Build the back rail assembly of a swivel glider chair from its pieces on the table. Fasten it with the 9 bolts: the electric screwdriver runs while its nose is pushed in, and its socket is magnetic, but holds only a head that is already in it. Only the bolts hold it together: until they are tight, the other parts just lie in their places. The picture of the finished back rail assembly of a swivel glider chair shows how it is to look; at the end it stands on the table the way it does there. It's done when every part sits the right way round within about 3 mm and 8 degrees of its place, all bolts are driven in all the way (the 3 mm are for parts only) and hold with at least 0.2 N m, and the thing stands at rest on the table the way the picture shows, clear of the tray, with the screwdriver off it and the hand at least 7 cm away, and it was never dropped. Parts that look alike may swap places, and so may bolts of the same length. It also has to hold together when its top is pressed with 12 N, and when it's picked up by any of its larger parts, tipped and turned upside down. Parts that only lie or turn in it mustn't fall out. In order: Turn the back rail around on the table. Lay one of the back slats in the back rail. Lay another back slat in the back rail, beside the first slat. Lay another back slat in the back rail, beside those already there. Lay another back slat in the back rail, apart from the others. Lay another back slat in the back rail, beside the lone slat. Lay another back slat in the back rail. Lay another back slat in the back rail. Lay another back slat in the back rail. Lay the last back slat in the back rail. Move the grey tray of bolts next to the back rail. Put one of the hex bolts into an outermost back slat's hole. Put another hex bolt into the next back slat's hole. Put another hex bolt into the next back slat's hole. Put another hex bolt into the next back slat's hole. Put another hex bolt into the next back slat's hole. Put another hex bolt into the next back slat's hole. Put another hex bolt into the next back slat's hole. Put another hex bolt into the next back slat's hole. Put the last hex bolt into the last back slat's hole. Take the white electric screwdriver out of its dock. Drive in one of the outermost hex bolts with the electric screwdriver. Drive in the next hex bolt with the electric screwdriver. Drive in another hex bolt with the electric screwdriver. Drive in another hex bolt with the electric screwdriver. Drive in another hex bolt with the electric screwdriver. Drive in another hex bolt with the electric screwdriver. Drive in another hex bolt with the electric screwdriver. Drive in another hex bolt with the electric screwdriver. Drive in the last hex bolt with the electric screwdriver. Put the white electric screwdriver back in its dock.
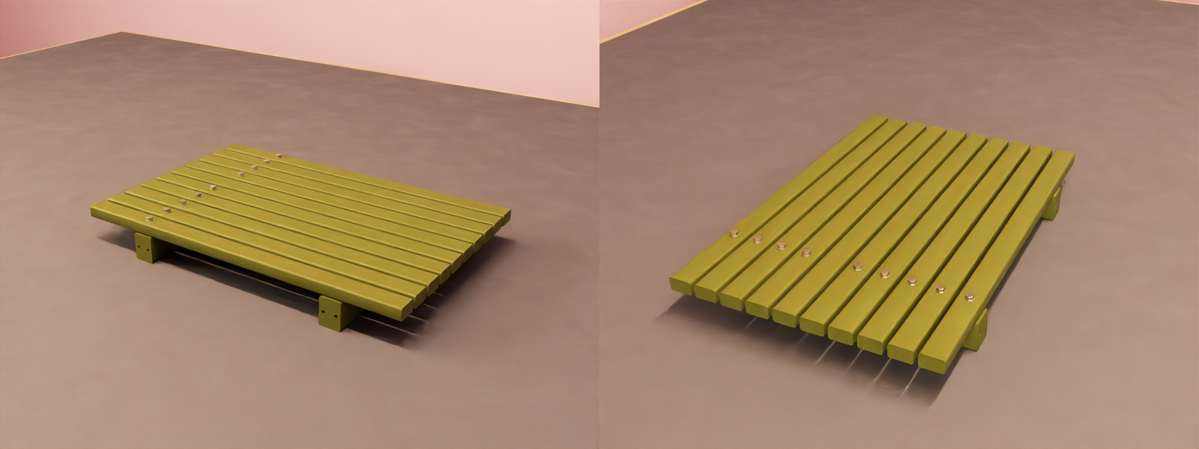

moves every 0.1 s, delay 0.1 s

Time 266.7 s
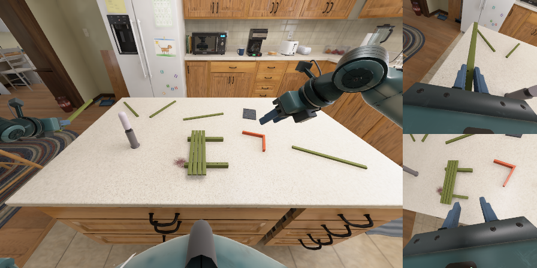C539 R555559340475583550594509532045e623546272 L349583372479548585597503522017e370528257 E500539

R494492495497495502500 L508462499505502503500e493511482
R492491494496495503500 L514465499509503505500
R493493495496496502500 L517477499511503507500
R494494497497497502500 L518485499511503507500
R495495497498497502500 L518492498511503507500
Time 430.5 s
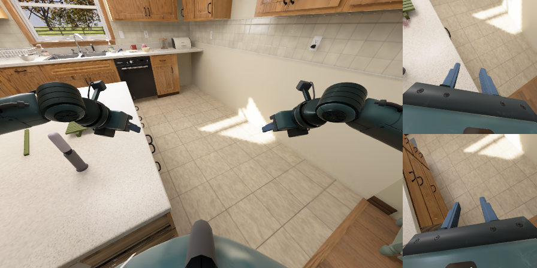C539 R563570345492577563599498514045e626547266 L438570342506578563599504485045e372530263 E500539

B490521466
B491519470
B492517473
B494515476
B495512480
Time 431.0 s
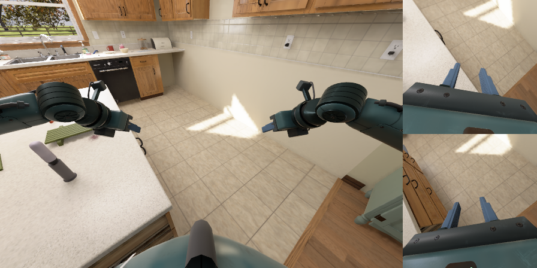C539 R564570345492577563599498514045e626547266 L438570342506577563599504485045e372530264 E500539

B495510483
B496508487
B497506491
B499503495
hold
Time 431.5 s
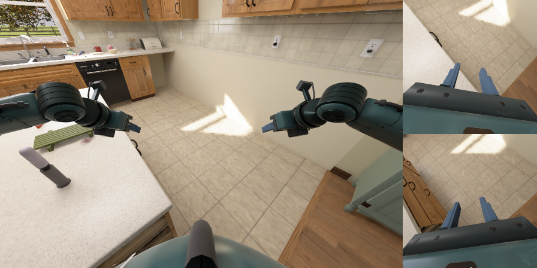C539 R564570345492577563599498514045e626547266 L438570342506577563599504485045e372530263 E500539

hold
hold
hold
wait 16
E513500
E539500
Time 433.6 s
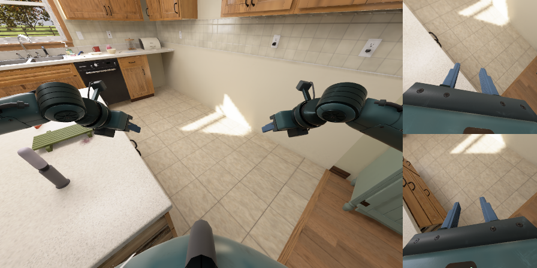C539 R564570345493577563599498514045e626547266 L438570342507577563599504485045e372530264 E500539

E573500
E605500
E628500
E636500
E630500
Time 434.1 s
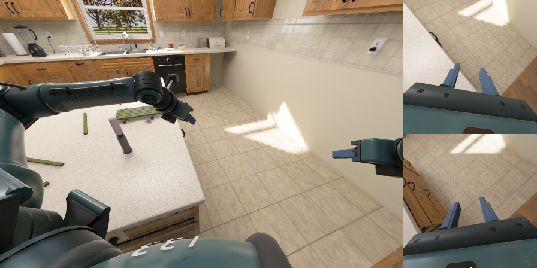C539 R610570303522577560595498468045e630547205 L496570357534577553581504442045e402530317 E527539

E608500
E575500
hold
hold
hold
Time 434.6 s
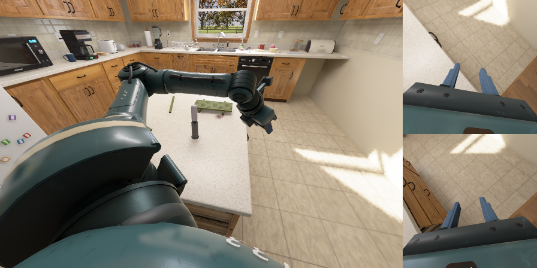C539 R633570245546577544570498429045e606547148 L556570344554577532546504411045e454530351 E554539

hold
hold
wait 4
L497501501500499500500
L492502503499496500500
L485505507497491500500
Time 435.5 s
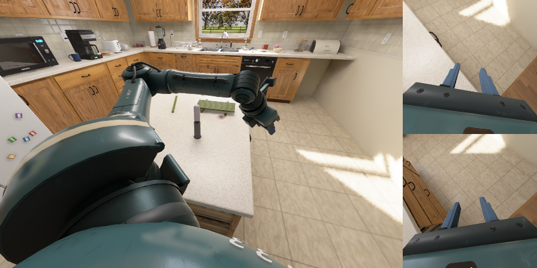C539 R633570244547577543569498428045e606547147 L556570344554578532546504412045e454530351 E554539

L476508512495485500500
L468512516493480501500
L461514519491476501500
L457515520491473501500
L455515522491472501500
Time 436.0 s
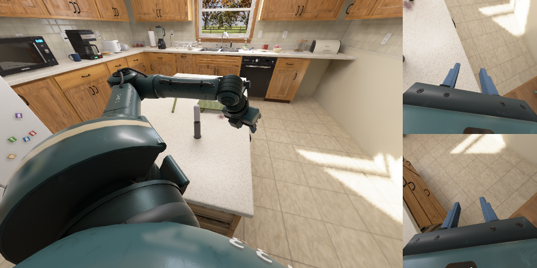C539 R633570244547577543569498428045e606547147 L538576352539583540577494437045e442534348 E554539

L455516522491473501500
L454517521490473501500
L454517519491472501500
L455516518492473501500
L454515518493473502500
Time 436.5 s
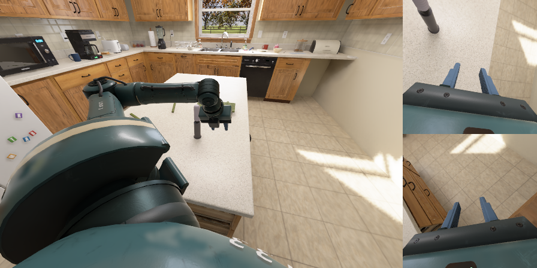C539 R633570244547577543569498428045e606547147 L517584362520589540597488479045e430538342 E554539

L453513519493472503500
L453513519494471503500
L455513519495472503500e487506490
L455514519496472504500
L455515518496472504500
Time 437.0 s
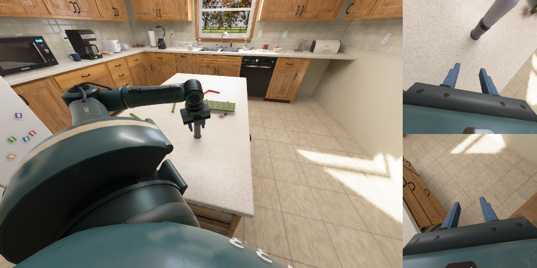C539 R633569244547577543569498428045e606547147 L494590372496594534595493531045e420539335 E554539

L456515518496472503500
L456516518496472503500
L456515518496472504500
L456514517496472505500e499503499
Re499497499 L456513516498472505500
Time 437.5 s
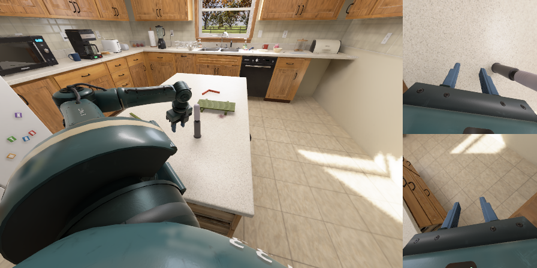C539 R633569244547577543569498428045e606547147 L470598383476595518566502575045e417539332 E554539

L456514517499472506500e502501502
Re500497499 L456515517500472506500
L456514516500472507500
L457511517501472508500
L457512517500473508500
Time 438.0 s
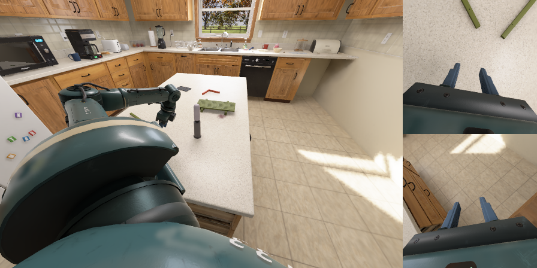C539 R633569244547577543569498428045e606547147 L447606393460592499518509598045e419539334 E554539

L458512517500473508500
L458513515501473508500
L461513514501474508500e528500519
L466512513500477507500
L473509512501481505500
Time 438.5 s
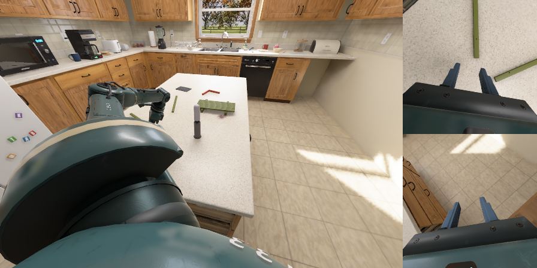C539 R633570244547577543569498428045e606547147 L423615402453585475464507593045e434541344 E554539

L482506509501488504500e529508513
Re500503501 L490502505501493502500
L497500503
hold
hold
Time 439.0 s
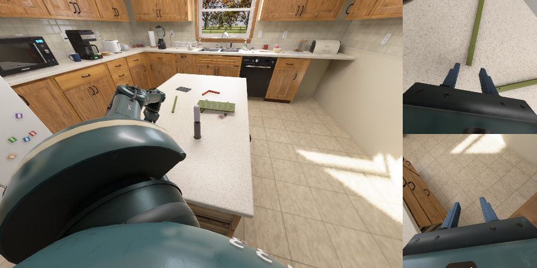C539 R633571244547577543569498428045e606548147 L417617405454584470451505587045e442544348 E554539

hold
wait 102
L499501500500500500497
L497504498
L494508496500500501492
L489514493
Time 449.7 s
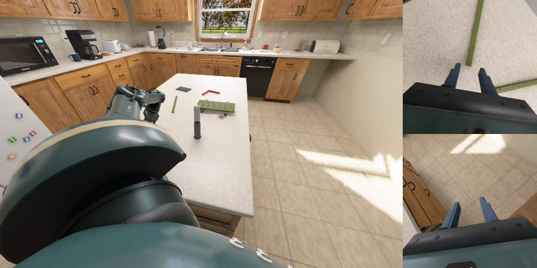C539 R633571244547577543569498428045e606548147 L416618405454584470452505587038e441544348 E554539

L486519492
L485520492
L488519495
L493516497500501500500
L497514499
